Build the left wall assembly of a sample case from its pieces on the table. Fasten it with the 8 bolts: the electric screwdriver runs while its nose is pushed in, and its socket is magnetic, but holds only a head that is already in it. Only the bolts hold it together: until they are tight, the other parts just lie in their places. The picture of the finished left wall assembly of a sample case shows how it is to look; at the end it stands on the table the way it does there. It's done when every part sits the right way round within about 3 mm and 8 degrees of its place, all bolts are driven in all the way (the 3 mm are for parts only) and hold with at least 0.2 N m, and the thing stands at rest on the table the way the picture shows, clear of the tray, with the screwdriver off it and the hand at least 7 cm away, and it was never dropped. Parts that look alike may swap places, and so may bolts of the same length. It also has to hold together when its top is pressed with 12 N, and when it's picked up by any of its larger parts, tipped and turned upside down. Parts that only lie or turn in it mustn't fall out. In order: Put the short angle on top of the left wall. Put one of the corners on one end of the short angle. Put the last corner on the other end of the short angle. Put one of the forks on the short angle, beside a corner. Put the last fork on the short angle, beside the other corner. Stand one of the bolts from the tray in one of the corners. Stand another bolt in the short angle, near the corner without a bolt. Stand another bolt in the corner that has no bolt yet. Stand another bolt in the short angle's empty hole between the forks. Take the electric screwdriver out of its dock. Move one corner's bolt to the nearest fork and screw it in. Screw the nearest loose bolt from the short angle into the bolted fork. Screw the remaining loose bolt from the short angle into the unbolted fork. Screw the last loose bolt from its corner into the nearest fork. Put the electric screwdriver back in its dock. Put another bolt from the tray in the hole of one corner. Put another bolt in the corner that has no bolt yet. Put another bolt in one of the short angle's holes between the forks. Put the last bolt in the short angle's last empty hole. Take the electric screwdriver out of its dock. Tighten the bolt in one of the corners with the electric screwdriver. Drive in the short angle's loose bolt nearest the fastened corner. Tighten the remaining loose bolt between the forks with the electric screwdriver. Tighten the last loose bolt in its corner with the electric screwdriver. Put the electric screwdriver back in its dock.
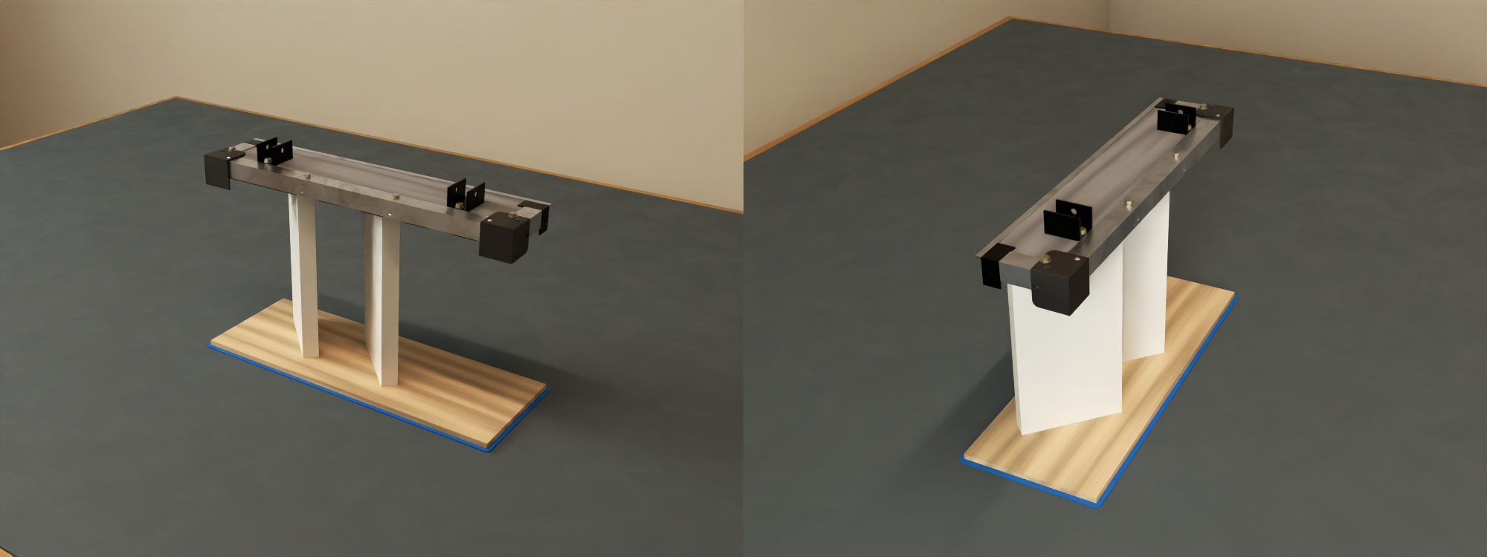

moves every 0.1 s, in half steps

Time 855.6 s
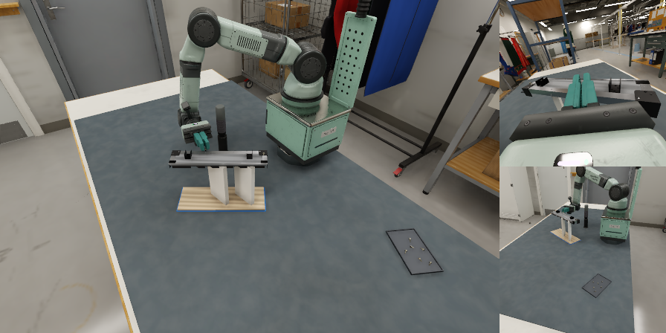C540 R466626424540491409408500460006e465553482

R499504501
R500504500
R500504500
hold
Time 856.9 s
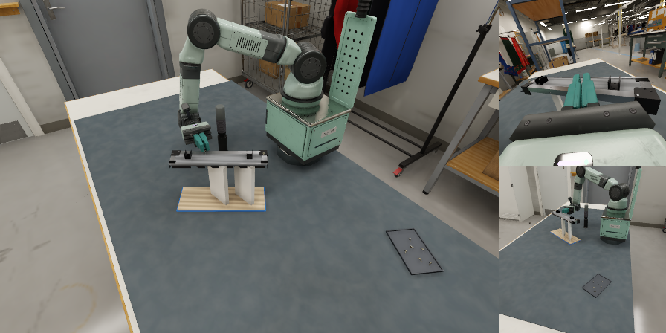C540 R465628424540492409408500460006e465554482

R500502500
hold
hold
R500502500
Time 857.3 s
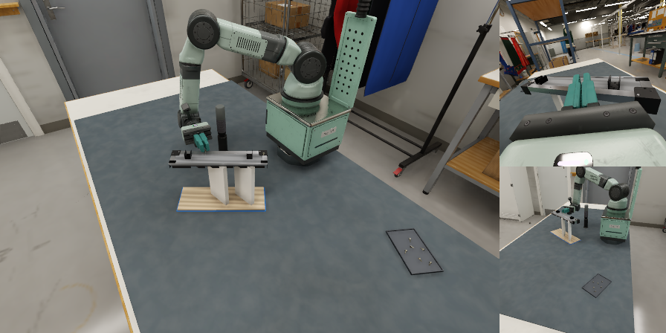C540 R465628424540491409408500460006e465555482

hold
R500504500
hold
R500504500
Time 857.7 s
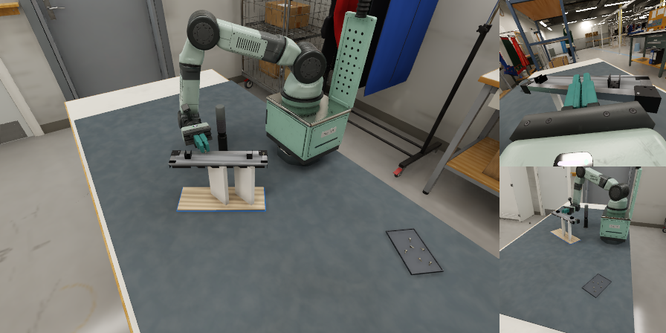C540 R465629424540491409408500460006e464555482

hold
R500504500
hold
hold
R500500500
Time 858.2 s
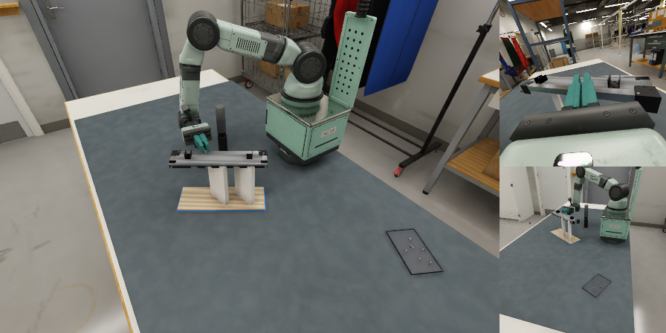C540 R465629424540491409408500460006e464556482

hold
hold
hold
hold
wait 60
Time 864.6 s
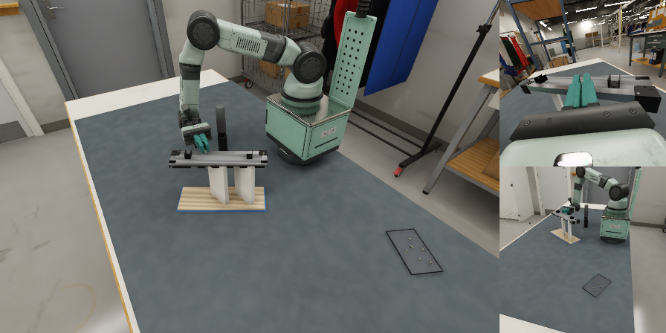C540 R465629424540491409408500460006e464555482

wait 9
R500500500500500500515
R500500500500500500503
hold
hold
hold
hold
hold
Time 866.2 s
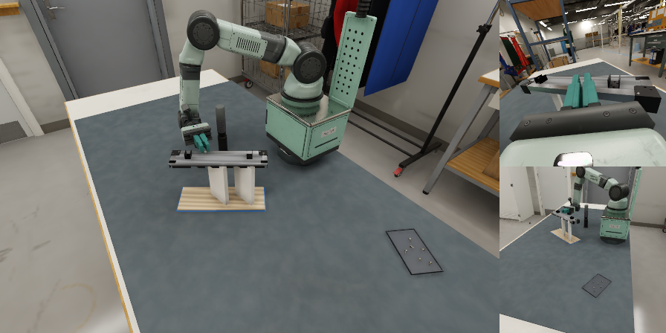C540 R465629424540492409408500460008e464555482

hold
hold
hold
hold
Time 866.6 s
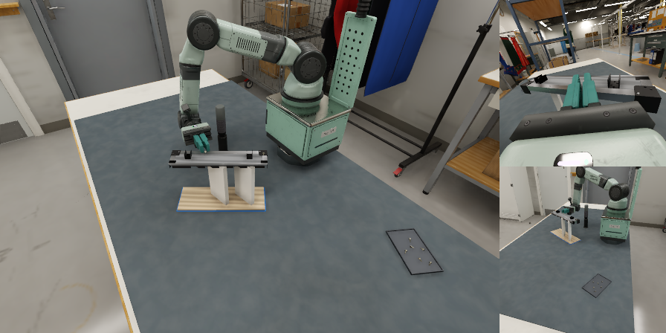C540 R465629424540492409408500460008e464555482

hold
hold
hold
hold
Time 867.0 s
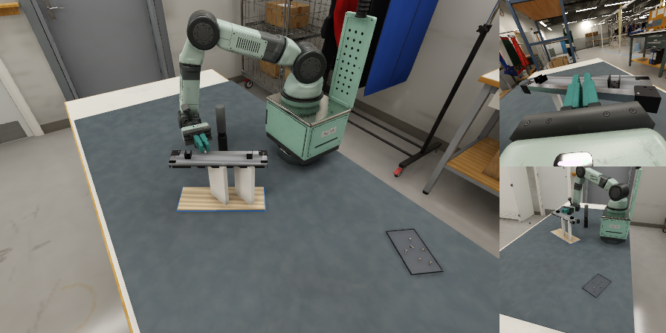C540 R465629424540492409408500460008e464555482

hold
hold
hold
hold
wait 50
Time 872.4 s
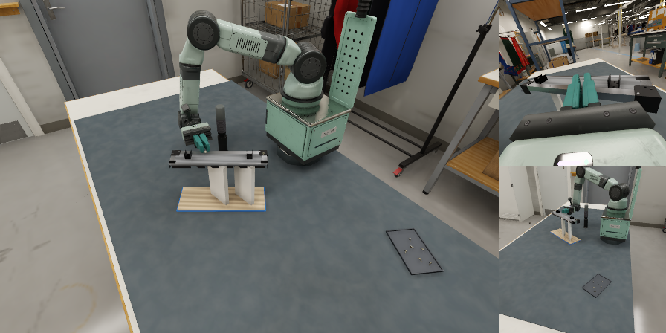C540 R465629424540492409408500460008e464555482

R500494500
R500484503500500500514
R512470505500494503500
R531458507503486506500
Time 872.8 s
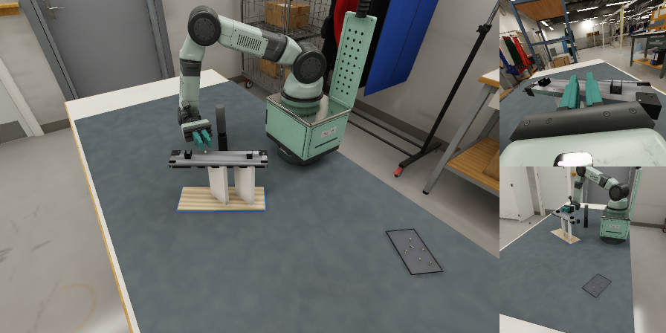C540 R467624425542492410409499458022e465552482

R564456499505470514500
R592462492506456522500
R607472484507450526500
R609480477506448527500
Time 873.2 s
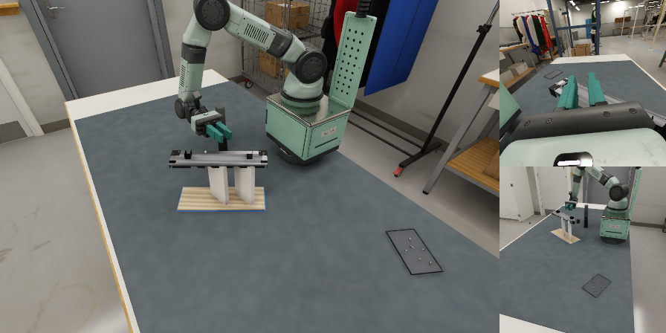C540 R483618424564502423424490436022e473540475

R603486474501446528500
R601492471499446528500
R596498470497446530500
R592502468496448528500
